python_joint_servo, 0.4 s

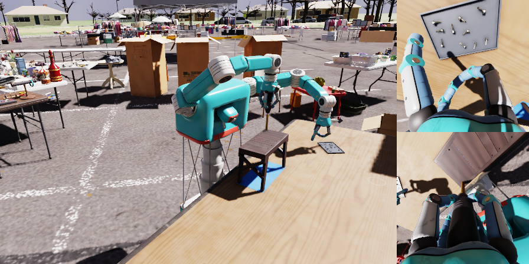R joints 129 32 -83 89 -53 88 72, 367 15 319, 0 -1 -100, -98 -17 0, 28, tips 0 -20 122, 20 0 123, 0 21 122, -20 0 122. L joints 84 75 -90 90 -79 72 20, 502 397 68, 0 -3 -100, 98 -18 1, 0, tips 0 5 110, 84 0 117, 0 -5 111, -84 0 117. Torso joints 349. Base. Camera 1070 -1144 722, -67 64 -38, 70 71 -2
right.servo_j([2.257, 0.562, -1.455, 1.547, -0.922, 1.539, 1.253])
right.gripper.move(0.028)
right.move_thumb(0.000, -0.020, 0.122)
right.move_index(0.020, 0.000, 0.123)
right.move_middle(0.000, 0.021, 0.122)
right.move_ring(-0.020, 0.000, 0.122)
left.servo_j([1.464, 1.306, -1.570, 1.574, -1.376, 1.251, 0.347])
left.gripper.move(0.000)
left.move_thumb(0.000, 0.005, 0.110)
left.move_index(0.084, 0.000, 0.117)
left.move_middle(0.000, -0.005, 0.111)
left.move_ring(-0.084, 0.000, 0.117)
torso.move(0.349)
base.move(0.000, 0.000, 0.000)

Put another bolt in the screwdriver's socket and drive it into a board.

right.servo_j([2.263, 0.559, -1.450, 1.529, -0.913, 1.556, 1.245])
right.gripper.move(0.013)
right.move_thumb(0.001, 0.003, 0.108)
right.move_index(-0.013, -0.004, 0.101)
right.move_middle(0.007, -0.011, 0.102)
right.move_ring(0.006, -0.004, 0.106)
left.servo_j([1.528, 1.361, -1.473, 1.741, -1.224, 1.276, 0.523])
left.move_middle(0.000, -0.001, 0.108)
